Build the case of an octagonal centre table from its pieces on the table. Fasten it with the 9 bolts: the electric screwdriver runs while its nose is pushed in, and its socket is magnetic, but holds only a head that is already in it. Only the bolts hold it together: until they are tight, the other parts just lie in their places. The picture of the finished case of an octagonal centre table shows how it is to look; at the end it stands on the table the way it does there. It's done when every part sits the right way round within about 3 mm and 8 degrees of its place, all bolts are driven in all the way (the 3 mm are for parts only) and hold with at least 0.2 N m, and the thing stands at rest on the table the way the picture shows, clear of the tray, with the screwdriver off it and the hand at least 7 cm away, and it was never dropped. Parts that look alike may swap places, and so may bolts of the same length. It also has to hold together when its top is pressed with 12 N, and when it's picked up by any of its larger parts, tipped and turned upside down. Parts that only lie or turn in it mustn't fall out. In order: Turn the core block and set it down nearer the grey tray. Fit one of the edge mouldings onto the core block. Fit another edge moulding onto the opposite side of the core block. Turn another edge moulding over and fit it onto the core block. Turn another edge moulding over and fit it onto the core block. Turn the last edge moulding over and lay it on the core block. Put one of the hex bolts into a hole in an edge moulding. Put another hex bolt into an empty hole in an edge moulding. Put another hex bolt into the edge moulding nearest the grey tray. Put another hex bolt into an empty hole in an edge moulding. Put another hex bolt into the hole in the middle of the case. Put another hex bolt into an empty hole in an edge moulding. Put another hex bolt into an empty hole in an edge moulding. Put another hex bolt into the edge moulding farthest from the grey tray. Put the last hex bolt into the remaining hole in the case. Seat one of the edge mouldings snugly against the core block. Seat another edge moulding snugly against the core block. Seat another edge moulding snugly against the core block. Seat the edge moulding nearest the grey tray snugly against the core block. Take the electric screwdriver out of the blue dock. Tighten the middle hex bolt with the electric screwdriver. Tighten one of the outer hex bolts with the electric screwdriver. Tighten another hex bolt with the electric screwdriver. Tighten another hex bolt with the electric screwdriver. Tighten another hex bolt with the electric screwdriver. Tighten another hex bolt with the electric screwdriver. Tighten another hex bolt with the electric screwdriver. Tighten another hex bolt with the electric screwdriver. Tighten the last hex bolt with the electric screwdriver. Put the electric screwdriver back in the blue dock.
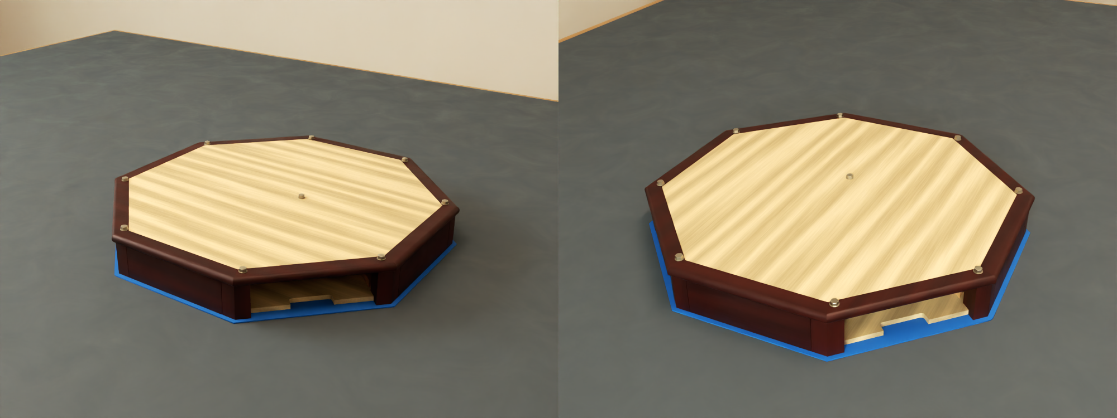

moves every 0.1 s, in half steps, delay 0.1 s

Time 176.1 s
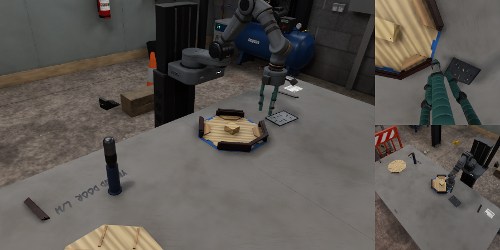C531 R603657549500600500475500597046e573547585

R552502584502466500500
R552504584500466500500
R552504584500466500504
R552504584502466500500
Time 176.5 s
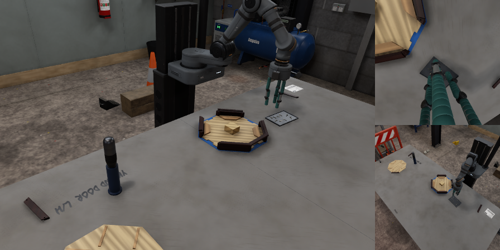C531 R615657568499600499451500587046e579546596

R552504582502466500500
R552504582502466500497
R554504584500464500500
R554504584500464498500
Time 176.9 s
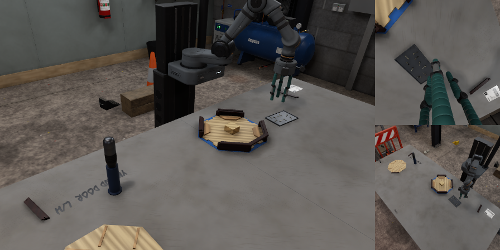C531 R626658586499600500430499571047e586547606

R552506584502466498500
R552506584502466500500
R554506584500466500500
R554506584500466498500
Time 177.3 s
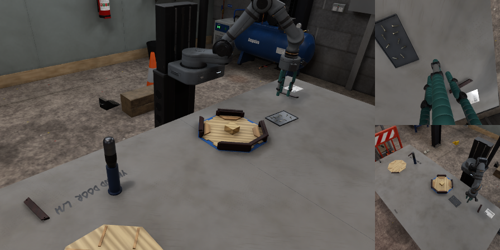C531 R638659605499600500413499550047e593549616

R552504582502466498500
R550506577502468500500
R545510569502470500500
R532516550500478498500
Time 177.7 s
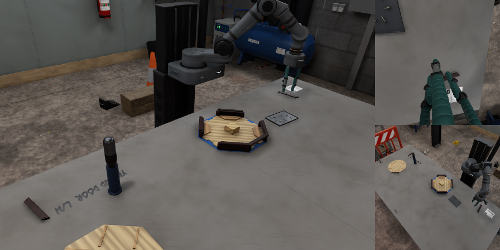C531 R649661623499600500403499526047e601554626

R516522523500490498500
R504520506
R500510500502500498500
R500502500
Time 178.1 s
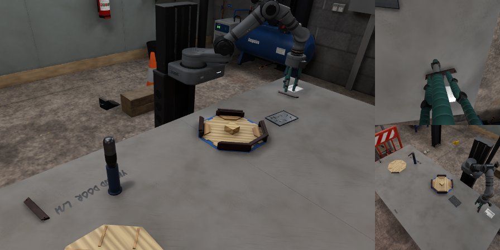C531 R654665629499600499401499516047e605558630

hold
hold
hold
hold
hold
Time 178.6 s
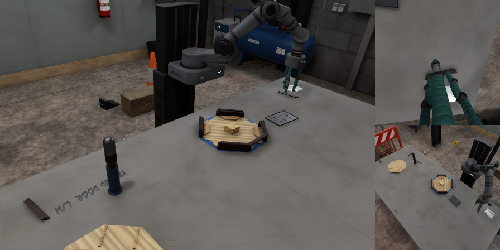C531 R654665629500600500401500516047e605558630

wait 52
R500502502
R509510513
R518520529
R523528538
R523530536
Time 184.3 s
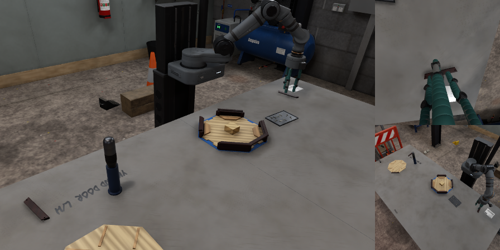C531 R656667632499600500401499516047e607560632

R518528527
R513526517
R507522510
R502518504
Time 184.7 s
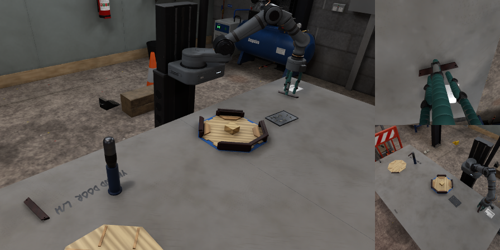C531 R659674639499600500401499516047e612566636

R500512500
hold
hold
hold
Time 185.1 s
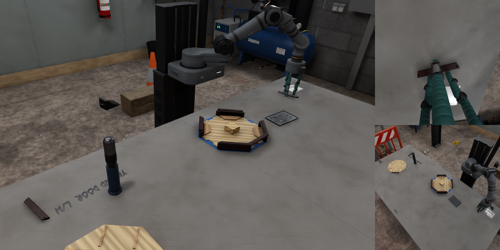C531 R660676639500600500401500516047e613567636

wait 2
R500500500500500500490
R500502500500500500490
R500502500500502500479
hold
